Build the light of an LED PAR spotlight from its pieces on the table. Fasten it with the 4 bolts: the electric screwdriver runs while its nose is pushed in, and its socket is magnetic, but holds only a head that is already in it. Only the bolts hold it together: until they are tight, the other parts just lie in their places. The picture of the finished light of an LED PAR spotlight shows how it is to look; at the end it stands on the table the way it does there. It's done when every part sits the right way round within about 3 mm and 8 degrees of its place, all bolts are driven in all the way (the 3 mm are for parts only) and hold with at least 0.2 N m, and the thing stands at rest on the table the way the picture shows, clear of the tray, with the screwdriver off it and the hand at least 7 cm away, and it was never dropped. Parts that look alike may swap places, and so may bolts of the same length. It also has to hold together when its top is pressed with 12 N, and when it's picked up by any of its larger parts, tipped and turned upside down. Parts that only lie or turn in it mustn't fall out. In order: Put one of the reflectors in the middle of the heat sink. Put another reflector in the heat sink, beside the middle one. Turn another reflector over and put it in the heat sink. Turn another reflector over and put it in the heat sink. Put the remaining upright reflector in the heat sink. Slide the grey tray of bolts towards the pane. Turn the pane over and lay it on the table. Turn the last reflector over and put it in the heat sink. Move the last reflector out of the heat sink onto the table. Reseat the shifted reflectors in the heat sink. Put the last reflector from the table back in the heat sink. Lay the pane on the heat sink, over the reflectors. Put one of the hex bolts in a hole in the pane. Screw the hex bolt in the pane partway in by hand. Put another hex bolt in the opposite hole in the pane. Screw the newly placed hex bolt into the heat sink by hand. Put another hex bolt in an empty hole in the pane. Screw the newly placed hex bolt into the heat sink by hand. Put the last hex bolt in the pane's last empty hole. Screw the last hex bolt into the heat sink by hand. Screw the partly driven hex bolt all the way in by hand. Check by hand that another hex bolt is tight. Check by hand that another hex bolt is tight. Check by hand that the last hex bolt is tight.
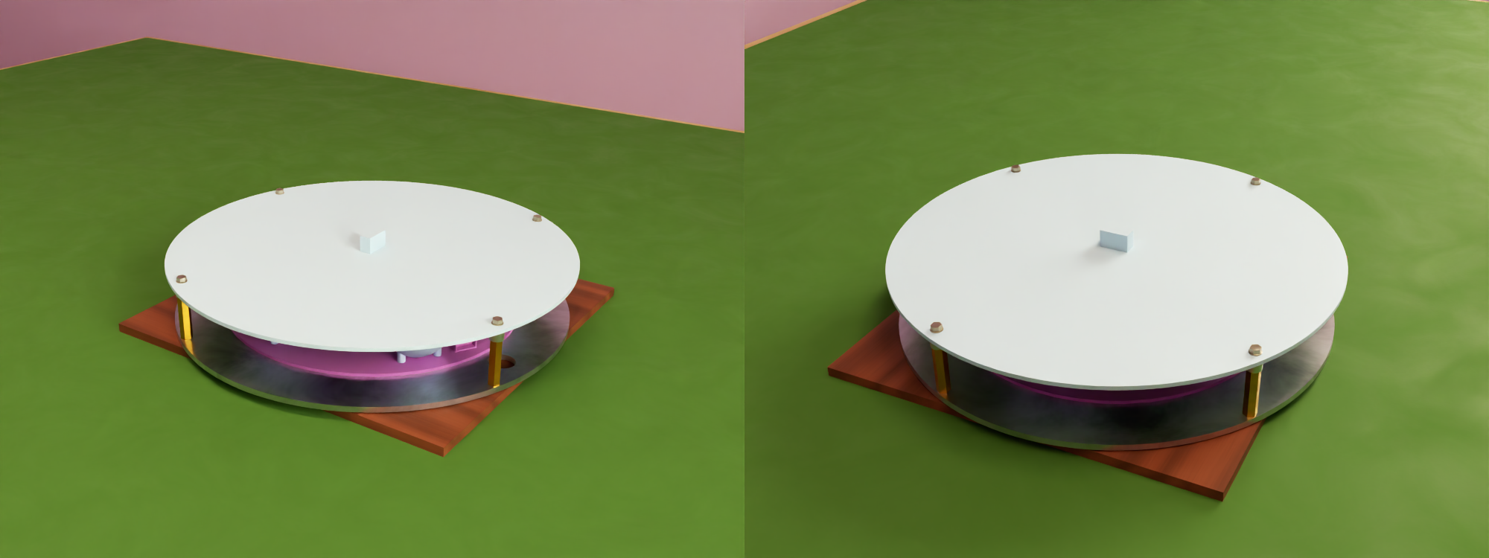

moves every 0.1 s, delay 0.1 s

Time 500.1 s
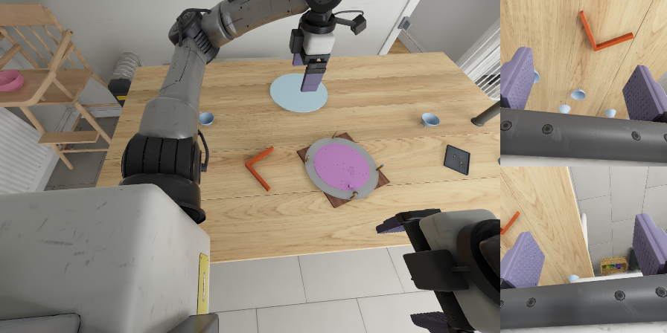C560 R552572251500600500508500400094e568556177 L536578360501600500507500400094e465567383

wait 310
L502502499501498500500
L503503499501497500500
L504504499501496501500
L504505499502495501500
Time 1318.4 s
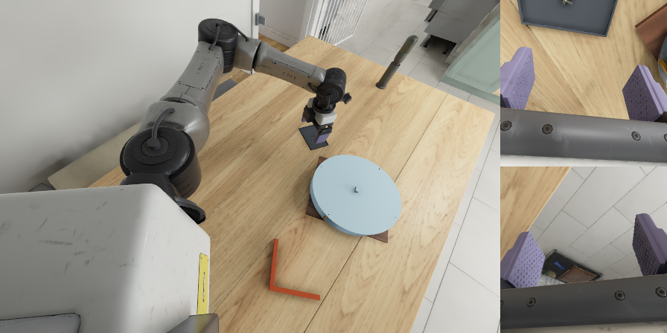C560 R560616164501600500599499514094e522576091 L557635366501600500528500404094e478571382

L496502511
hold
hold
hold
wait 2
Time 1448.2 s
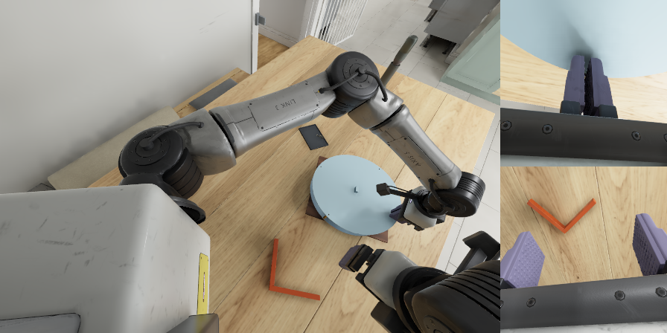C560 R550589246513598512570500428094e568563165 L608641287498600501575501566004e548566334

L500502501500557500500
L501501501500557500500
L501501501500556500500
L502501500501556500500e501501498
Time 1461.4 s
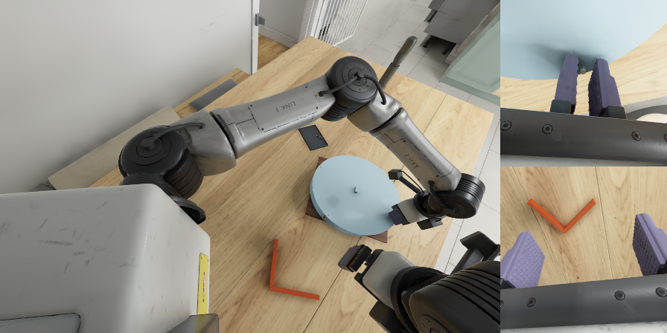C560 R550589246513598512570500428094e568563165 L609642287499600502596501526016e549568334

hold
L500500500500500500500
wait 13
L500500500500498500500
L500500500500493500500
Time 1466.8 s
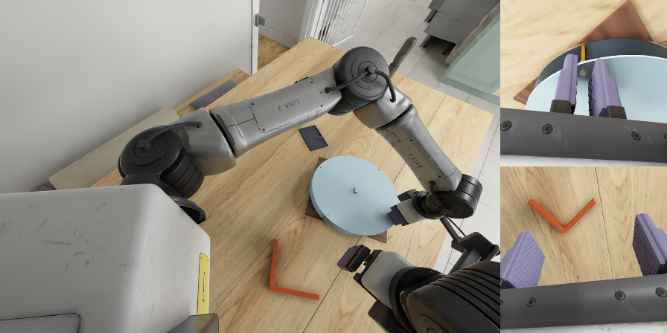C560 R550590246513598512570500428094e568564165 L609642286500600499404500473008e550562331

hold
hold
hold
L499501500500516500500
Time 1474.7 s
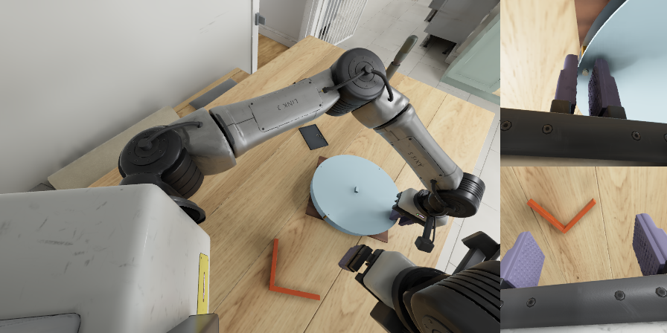C560 R550588246513598512570500428094e568563165 L608641286499600499411500545015e549562332

L500500500500447500500
L499500500500447501500
L499500500500461501500
L500500500500481500500
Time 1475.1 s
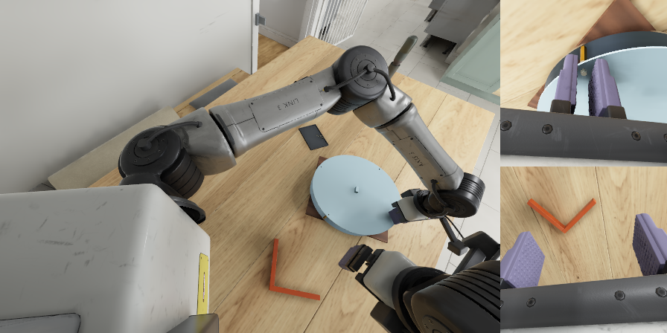C560 R550588246513598512570500428094e568563165 L609641286500600499403499477015e550561332

hold
hold
hold
hold
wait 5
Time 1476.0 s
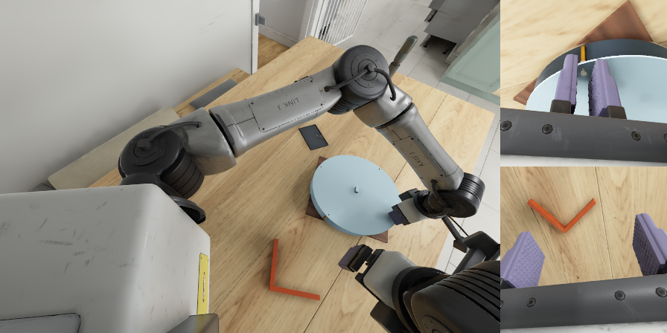C560 R550588246513598512570500428094e568563165 L609641286500600499404500473015e550561332

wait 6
L500501501
L500501501501500500485
L499501501
L500500500500500500500
hold
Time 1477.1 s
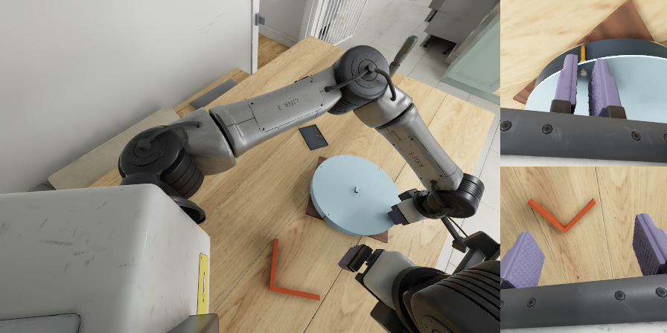C560 R550588246513598512570500428094e568563165 L608641286500600499404500473015e550561332

L500500500
hold
hold
hold
L500500500500505500500
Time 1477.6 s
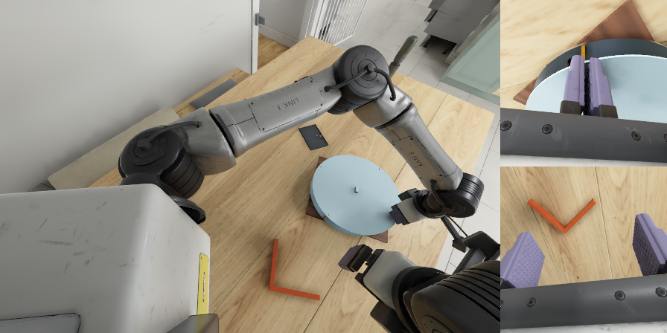C560 R550588246513598512570500428094e568563165 L608641286500600499404500473005e549561332

L500500500500525500500e500499499
L500500500500545500500
L500500500500554500500
L500500500500556500500
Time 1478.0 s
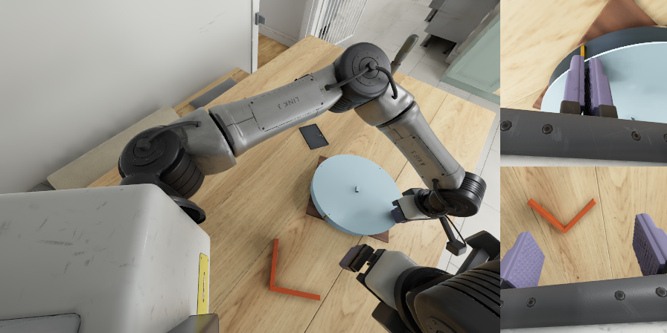C560 R550587246513598512570500428094e568562165 L608640286500600499401500515005e549561332

L500500500500556500500
L500500500500556500500e500502501
L499500500500557500500
L499500500500557500500
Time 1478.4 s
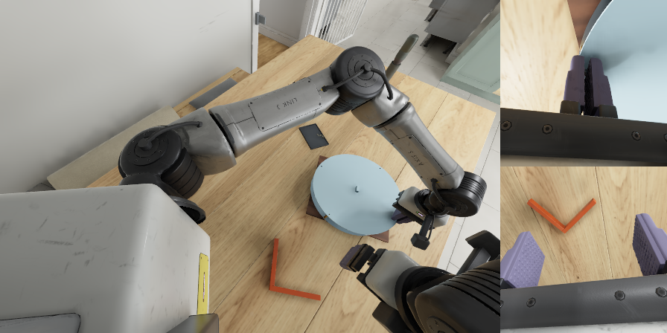C560 R550588246513598512570500428094e568562165 L608641286499600499442500582004e549563333

L499500500500556500500
L500500500500556500500
L500500500500556500500
L500500500500556500500e500501500
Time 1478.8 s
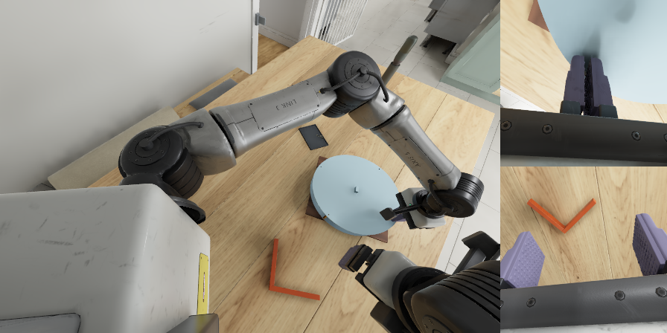C560 R550588246513598512570500428094e568563165 L608641287498600500519500598004e549566334

L500500500500556500500
L500500500500556500500
L500500500500556500500
L500500500500556500500
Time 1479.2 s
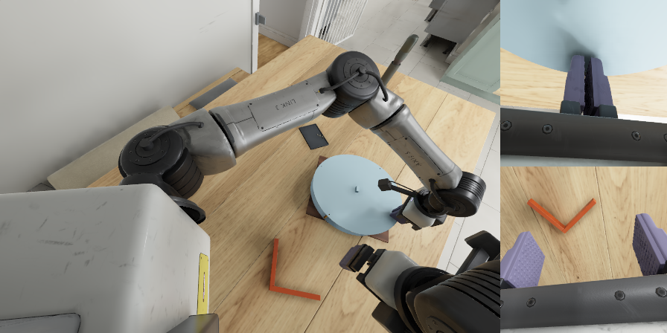C560 R550587246513598512570500428094e568562165 L608641287499600501584501554004e548566334

L500500500500557500500e500501500
L500500500500557500500
L500500500500556500500
L500500500500556500500
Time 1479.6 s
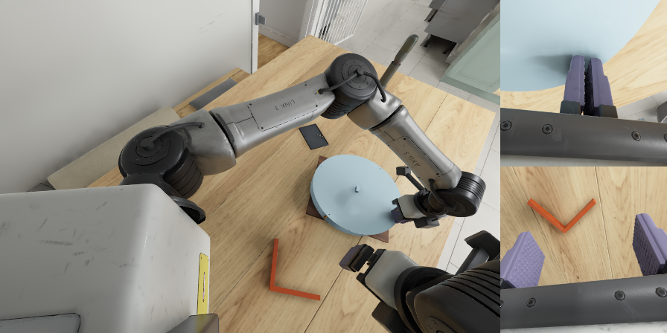C560 R550588246513598512570500428094e568562165 L609641287499600501597501477004e548567335

L500500500500556500500e500501500
L500500500500557500500
L500500500500557500500
L500500500500556500500
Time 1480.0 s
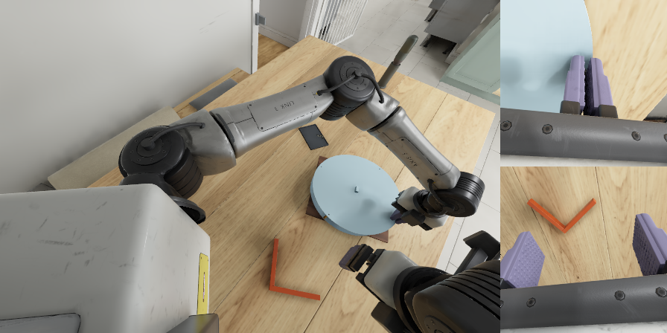C560 R550588246513598512570500428094e568563165 L609641287500600501551500414004e548569335

L500500500500556500500
L500500500500551500514e500499499
L500500500500532500511
L500500500500512500500
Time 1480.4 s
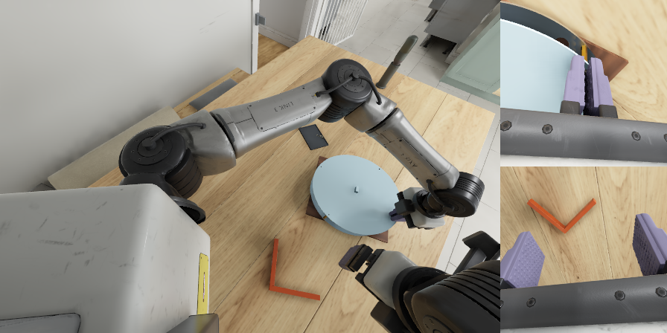C560 R550590246513598512570500428094e568564165 L609643286500600500479500402004e548571335

L500500500
hold
hold
L500500500500494500500
